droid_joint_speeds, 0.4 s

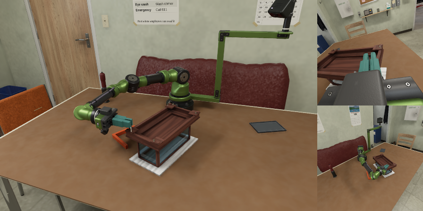R joints 42 84 66 33 -26 126 -139, 545 -56 190, -1 100 -5, 100 0 -8, 6. Camera 1206 332 625, -84 -33 -43, -35 94 -3

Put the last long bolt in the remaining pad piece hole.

[0.00, 0.01, 0.00, 0.00, -0.01, 0.00, -0.01, 1.00]
